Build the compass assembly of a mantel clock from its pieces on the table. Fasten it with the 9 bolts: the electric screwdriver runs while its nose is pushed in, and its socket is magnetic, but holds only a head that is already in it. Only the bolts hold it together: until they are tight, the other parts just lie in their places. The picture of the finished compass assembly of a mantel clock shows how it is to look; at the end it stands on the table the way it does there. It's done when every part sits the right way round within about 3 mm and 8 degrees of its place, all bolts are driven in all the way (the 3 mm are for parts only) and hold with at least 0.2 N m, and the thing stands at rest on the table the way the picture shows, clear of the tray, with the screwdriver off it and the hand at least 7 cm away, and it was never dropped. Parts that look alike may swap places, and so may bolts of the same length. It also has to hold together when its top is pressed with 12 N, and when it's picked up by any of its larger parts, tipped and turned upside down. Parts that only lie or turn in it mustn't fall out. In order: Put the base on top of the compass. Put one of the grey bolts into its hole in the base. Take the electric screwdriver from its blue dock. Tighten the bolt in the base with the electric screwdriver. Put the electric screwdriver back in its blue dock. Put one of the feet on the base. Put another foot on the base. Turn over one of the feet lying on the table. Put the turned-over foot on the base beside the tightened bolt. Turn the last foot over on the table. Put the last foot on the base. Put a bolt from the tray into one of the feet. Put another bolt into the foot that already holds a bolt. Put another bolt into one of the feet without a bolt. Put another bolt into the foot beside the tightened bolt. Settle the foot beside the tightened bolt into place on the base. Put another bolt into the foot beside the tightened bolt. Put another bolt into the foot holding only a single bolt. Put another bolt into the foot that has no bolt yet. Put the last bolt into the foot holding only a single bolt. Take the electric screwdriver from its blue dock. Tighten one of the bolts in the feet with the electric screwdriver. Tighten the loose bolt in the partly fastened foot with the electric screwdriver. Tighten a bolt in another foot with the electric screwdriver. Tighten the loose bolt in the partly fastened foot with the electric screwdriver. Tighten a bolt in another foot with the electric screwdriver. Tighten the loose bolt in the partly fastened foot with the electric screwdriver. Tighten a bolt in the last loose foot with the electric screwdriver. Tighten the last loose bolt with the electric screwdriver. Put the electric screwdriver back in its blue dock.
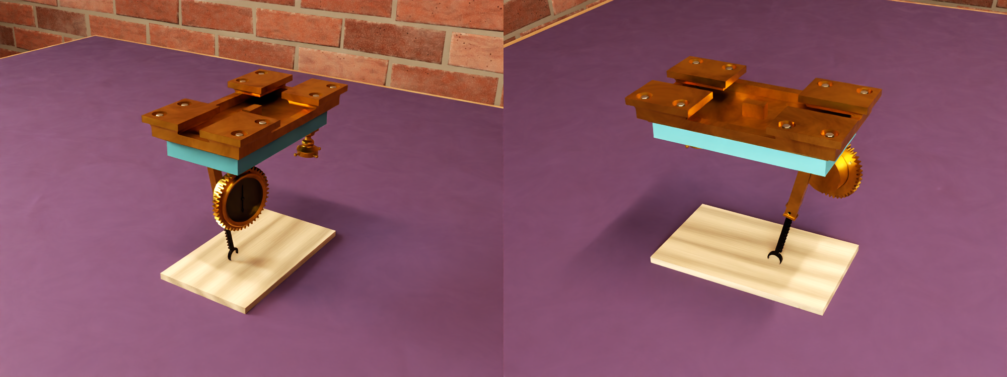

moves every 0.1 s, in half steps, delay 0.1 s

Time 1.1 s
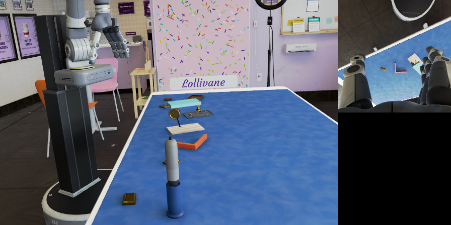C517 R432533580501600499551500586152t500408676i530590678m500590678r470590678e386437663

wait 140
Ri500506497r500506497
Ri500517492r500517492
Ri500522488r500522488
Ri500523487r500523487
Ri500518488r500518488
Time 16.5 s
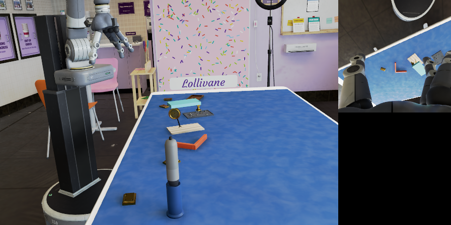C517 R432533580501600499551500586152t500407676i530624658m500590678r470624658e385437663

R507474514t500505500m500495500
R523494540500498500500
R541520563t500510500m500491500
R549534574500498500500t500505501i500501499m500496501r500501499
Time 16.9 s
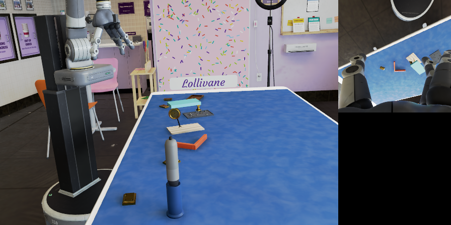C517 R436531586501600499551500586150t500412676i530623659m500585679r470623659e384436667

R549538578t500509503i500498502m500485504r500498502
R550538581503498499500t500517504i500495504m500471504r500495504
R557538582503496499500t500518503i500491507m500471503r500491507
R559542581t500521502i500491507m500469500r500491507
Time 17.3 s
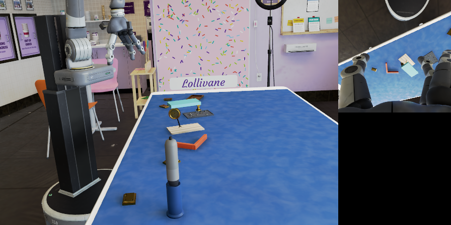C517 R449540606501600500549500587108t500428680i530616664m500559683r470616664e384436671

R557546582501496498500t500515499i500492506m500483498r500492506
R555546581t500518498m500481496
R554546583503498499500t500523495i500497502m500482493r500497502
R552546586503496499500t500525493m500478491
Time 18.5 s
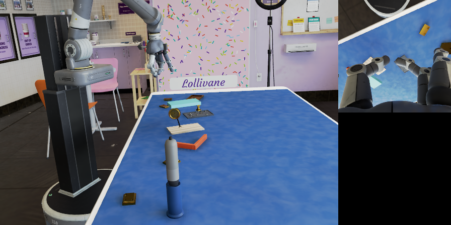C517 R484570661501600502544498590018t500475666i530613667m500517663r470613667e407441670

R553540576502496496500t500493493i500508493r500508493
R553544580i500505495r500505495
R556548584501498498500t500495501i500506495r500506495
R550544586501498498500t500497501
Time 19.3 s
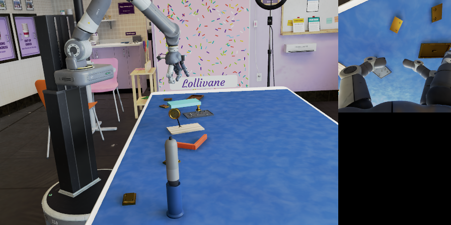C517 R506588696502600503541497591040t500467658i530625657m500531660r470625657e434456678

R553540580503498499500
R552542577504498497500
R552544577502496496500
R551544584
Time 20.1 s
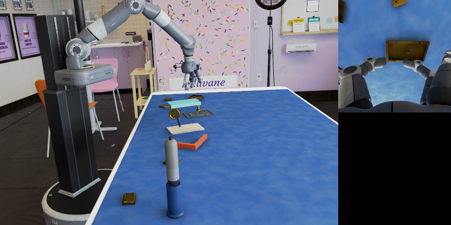C517 R529608732502600504537495593040t500467658i530625657m500531660r470625657e456484697

R523544535
R511536514
R502524501
R499510497
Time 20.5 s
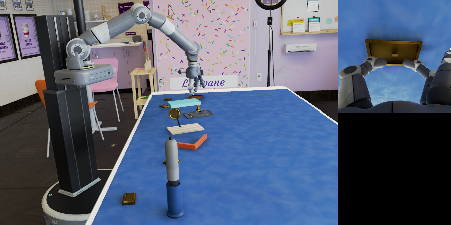C517 R533618739502600504536495593040t500467658i530625657m500531660r470625657e459491700

hold
hold
hold
R500500500
hold
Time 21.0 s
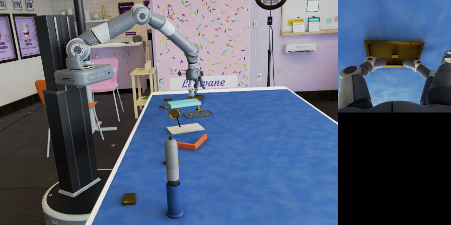C517 R533618739503600505536495593040t500467658i530625657m500531660r470625657e459491700

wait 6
R500502500t500502499m500498499
R499510502t500504499i500498502m500495498r500498502
R498520504t500507498i500495504m500490496r500495504
R498524504t500511496i500492506m500484493r500492506
R499524502t500510496i500492506m500485494r500492506
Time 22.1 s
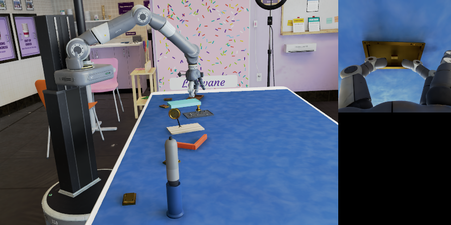C517 R533621740503600505536495593029t500472657i530622660m500524658r470622660e460494701

R500520500t500511496i500492506m500485494r500492506
R500516500t500497503i500507495m500509506r500507495
Rt500494504i500509493m500512507r500509493
Rt500492504m500516509
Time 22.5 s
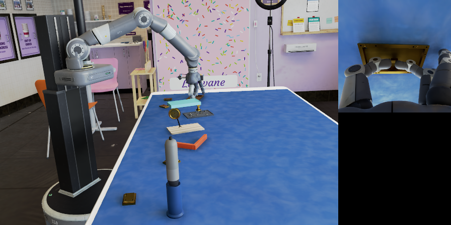C517 R533625740503600505536495593011t500479655i530619662m500513653r470619662e461496701

Rt500496502m500514508
Rm500509505
Rt500508500m500496500
hold
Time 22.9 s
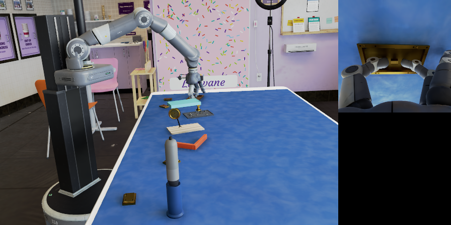C517 R533625740503600505536495593029t500474658i530623658m500527661r470623658e461496701

R500502500t500506500
Rt500503500m500494499
Rt500496501m500495500
Rm500495500
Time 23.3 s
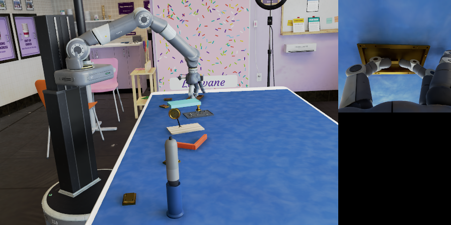C517 R533625740503600505536495593016t500480658i530623658m500519660r470623658e461496701

Rt500498500m500499500
Rt500505498i500499500m500492496r500499500
Rt500510495i500496503m500485490r500496503
Rt500513493i500492506m500479487r500492506
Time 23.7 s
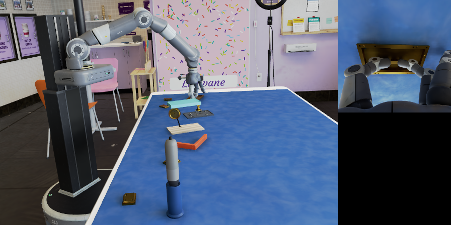C517 R533625740503600505536495593014t500479657i530621660m500516660r470621660e461496701

Ri500493506r500493506
Rt500512494i500495504m500480489r500495504
Ri500497502r500497502
hold
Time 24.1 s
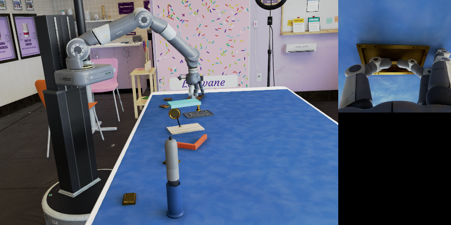C517 R533625740503600504536495593011t500481657i530609669m500515659r470609669e461496701

Rt500512494
Ri500497502r500497502
hold
Ri500497502r500497502
Rr500498501
hold
R500498500r500498501
R500496500r500496502
Rm500480488
R500496500r500495503
R500494500r500495503
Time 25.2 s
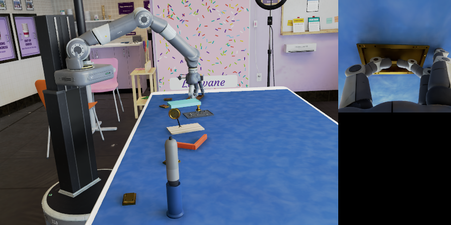C517 R533625740503600505536494593011t500481657i530607671m500515659r470606671e461496701

R500494500r500495503
R500494500t500515492m500479488
R500494500
R500494500
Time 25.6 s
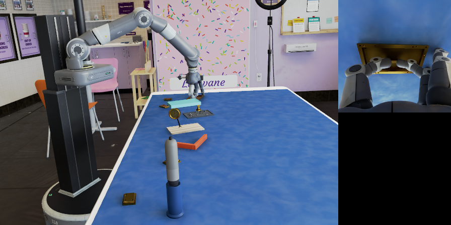C517 R533624740503600505536494593010t500481658i530606671m500515660r470602674e461495701

R500494500
R500494500
R500492500m500478487
R499492502r500499500
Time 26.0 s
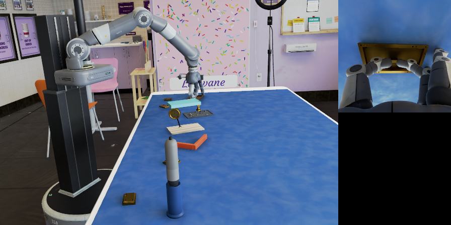C517 R533624740503600505536495593010t500481658i530606671m500515660r470601674e461495701

Rm500478486
R498492499r500499500
R499490497499500502500r500497501
R500482500496500503500
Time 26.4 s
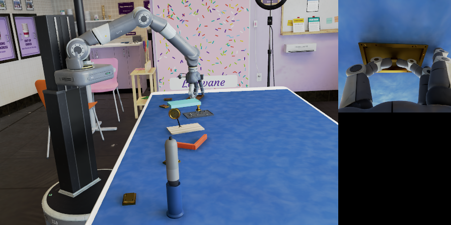C517 R533623740503600504536495593010t500481658i530606671m500514661r470599674e461495701

R500470500492500503500r500496501
R492462485490502502500r500497501
R480462453495508502500e482456492
R471468429499514502500
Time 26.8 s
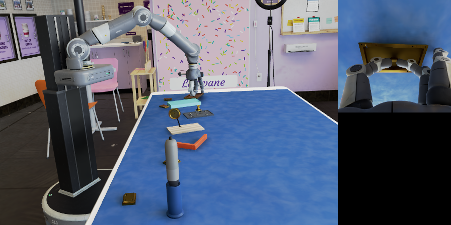C517 R531617738501600499537500593010t500482658i530606671m500515661r470595676e458489702

R466470422500514500500
R463472423500514500500
R461474424500516500500
R461476422499514502500
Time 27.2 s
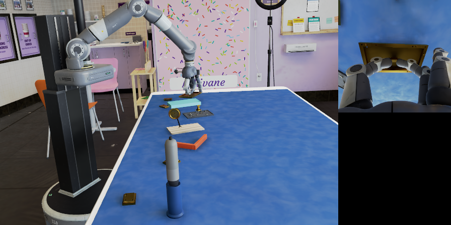C517 R523611718501600500549500587010t500482658i530606671m500515661r470594676e452477693

R463476423499514502500
R464474421499516502500
R463472419499516502500
R463470419500514500500
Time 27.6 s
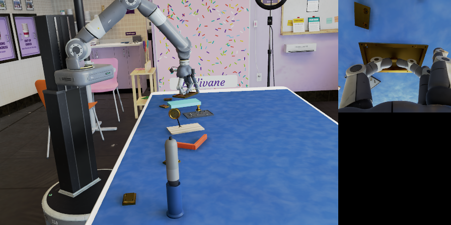C517 R516607703501600499558500582010t500482658i530606671m500514661r470594676e446468685

R464472421500514500500
R467472420499514502500
R470474418499514502500
R476476416499516502500
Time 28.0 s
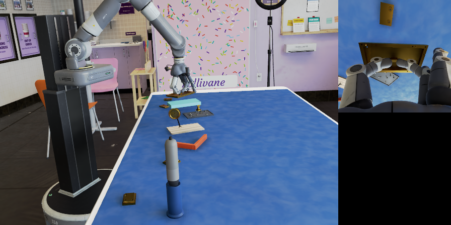C517 R508601685501600499566500575010t500482658i530606671m500514661r470594676e439461676

R478476419499516502500
R484474422500514500500
R489474420500514500500
R496474419499514502500
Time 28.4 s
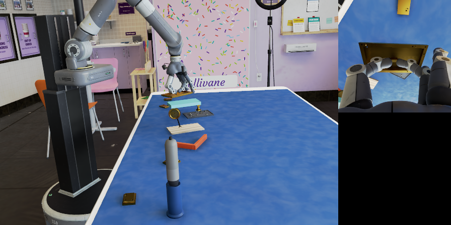C517 R504596665501600499575500566010t500482658i530606671m500514661r470594676e434457669

R501474419499514502500
R505474418500516500500
R511474419500516500500
R514474418500514500500
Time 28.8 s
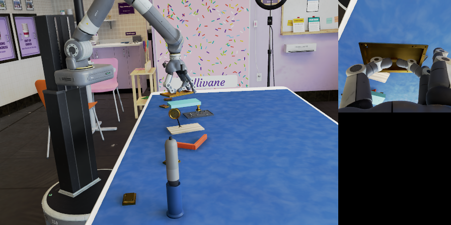C517 R504592649500600499582500558009t500482658i530606671m500514661r470594676e432457662

R514476418500514500500
R513476416500516500500
R512476413500514500500
R511476410498514499500
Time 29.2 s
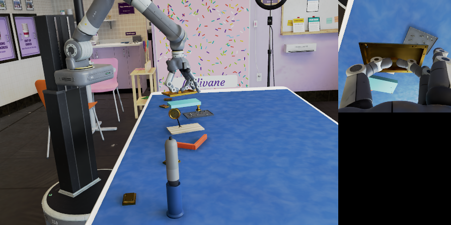C517 R508587631500600500588500548009t500482658i530606671m500514661r470594676e433460655

R510472412498514499500
R509472414500516500500
R513472416500516500500
R513476420498514499500
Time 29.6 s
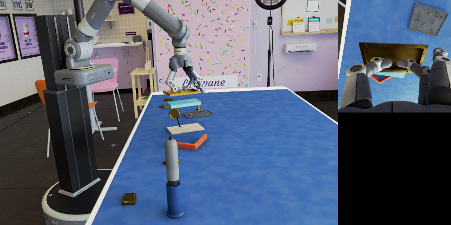C517 R510582611500600500593500538009t500482658i530606671m500514661r470594676e434464648

R512478426498512499500
R511486439500510500500
R509498453500508500500
R506514472498506499500
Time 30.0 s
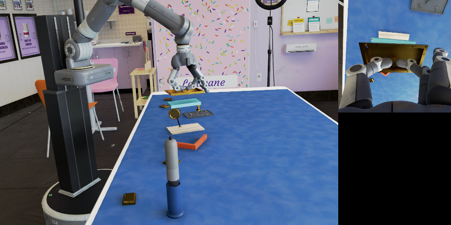C517 R513579596500600500596500529009t500482658i530606671m500514661r470594676e437470642

R505524489
R503526499e513514501
R499524502500500500500
R501514503
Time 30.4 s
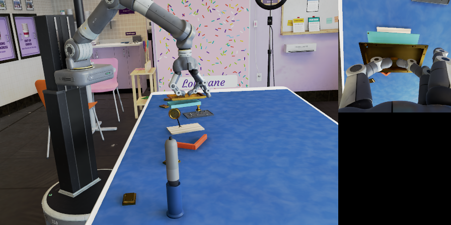C517 R514586594500600499596501528009t500482658i530606671m500514661r470594676e439473641

R500502500
hold
hold
hold
hold
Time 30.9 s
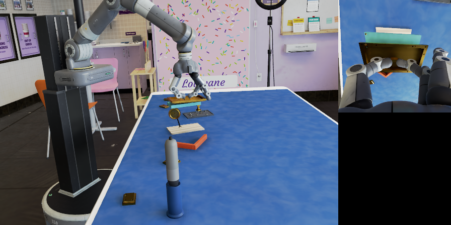C517 R514586594500600499596500528009t500482658i530606671m500514661r470594676e440473641

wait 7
R496498505
R493500510501500498500
R490502517
R487502523502500496500
R488504525502500496500
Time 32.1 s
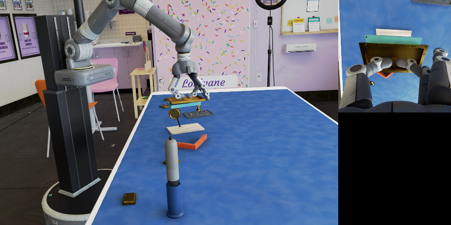C517 R512588596501600500596499527009t500482658i530606671m500514661r470594676e438471642

R489500519500500496500
R492498512
hold
hold
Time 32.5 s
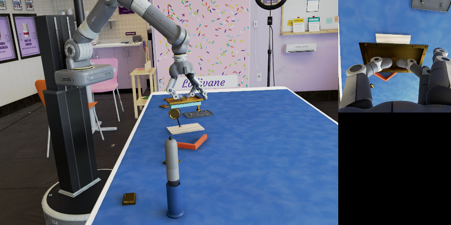C517 R510589600504600500596497527009t500482658i530606671m500514661r470594676e436468643

hold
hold
hold
R500500500
R502502501
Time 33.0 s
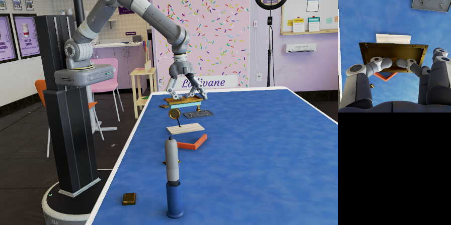C517 R511589600503600500596497528009t500482658i530606671m500514661r470594676e436469643

R502504501
hold
Rt500516491m500477485
hold
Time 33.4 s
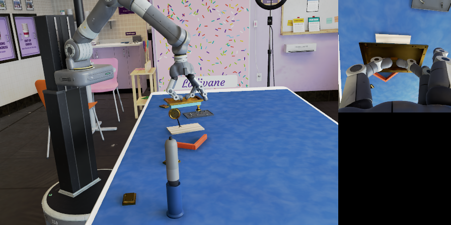C517 R511589600503600500596497527009t500482658i530606671m500514661r470594676e437469643

hold
Rt500515491
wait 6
R500504500t500511494m500483490
Rt500503498m500494497
Rt500499500m500501500
Rt500497500m500502500
Rt500496500m500504500
Rt500495500i500501499m500506500r500502499
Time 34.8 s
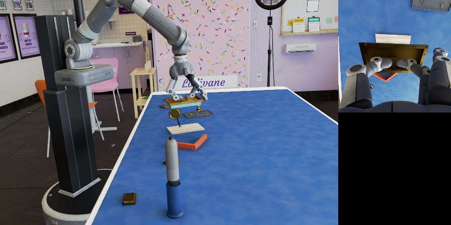C517 R511590600503600500596497528014t500479658i530606671m500517661r470594676e437469643

Rt500490500i500509493m500511500r500515492
Rt500494500i500514490m500508500r500520489
Rr500517490
Ri500510492m500501499r500515490
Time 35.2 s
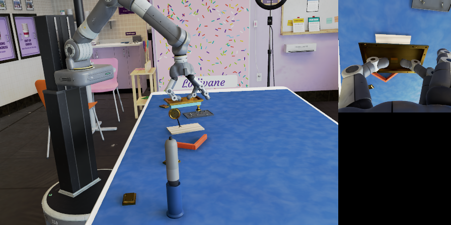C517 R511590600503600500596497528029t500473658i530619662m500525661r470612667e437469643

Ri500505495r500512491
Ri500505496
Ri500505496r500505496
Ri500503497
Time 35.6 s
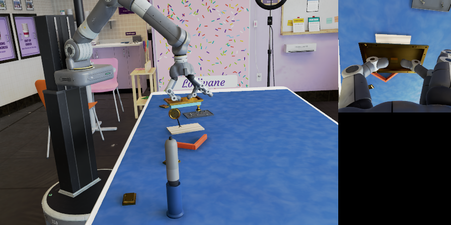C517 R511590600503600500596497528029t500473658i530621660m500525660r470623658e437469643

Rt500501500i500504497r500501499
hold
Rr500501499
Rr500502498
hold
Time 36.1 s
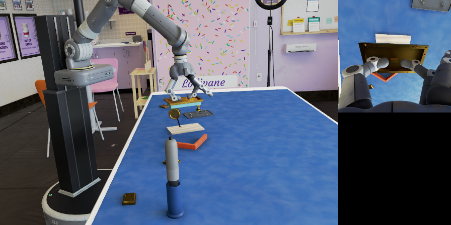C517 R511590600503600500596497528028t500473658i530624658m500525660r470622659e437469643

hold
Rr500503497
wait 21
R500492500
R500480500
R499460502
R498444504
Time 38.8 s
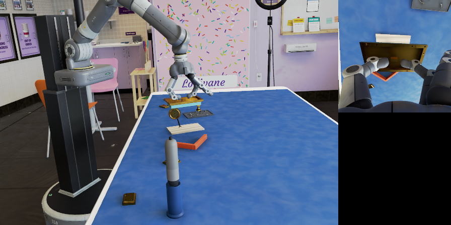C517 R511587600503600500596497528028t500473658i530624658m500525660r470622659e435467644

R499432502501500503500
R501426498500500504500
R499426497
R496428500498500504500
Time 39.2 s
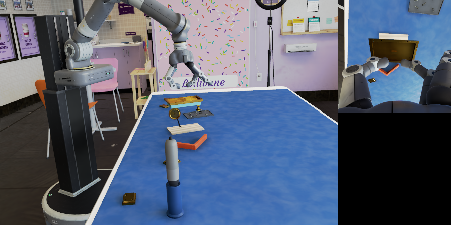C517 R511572600502600500596498528028t500473658i530624658m500525660r470622659e431462647

R496446500
R500466500500500504500
R501486498
hold
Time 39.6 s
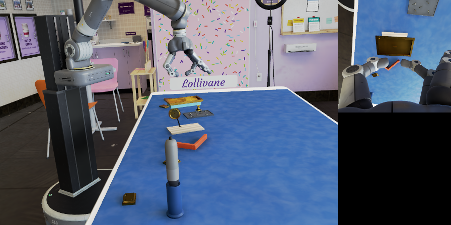C517 R510561600500600499596500528028t500473658i530624658m500525660r470622659e430461648

R499500502
hold
R500500500
R499500497 B500500497
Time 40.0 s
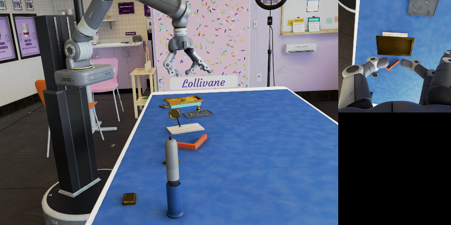C517 R510561600500600499596501528028t500473658i530624658m500525660r470622659e430461648

R493500490500502500500 B500500489
R485500475500506500500 B500500478
R475500459500508500500 B500500466
R467500452501510498500 B500500455
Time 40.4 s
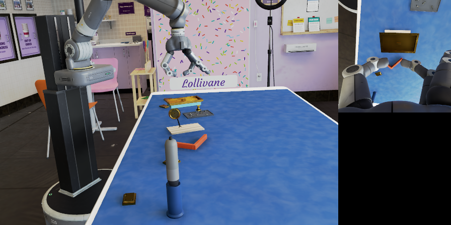C517 R504561590499600499598501520028t500473658i530624658m500525660r470622659e427461643

R463500452501510498500 B500500446
R462500458500508500500 B500500439
R467500467500508500500 B500500432
R472500474500506500500 B500500427
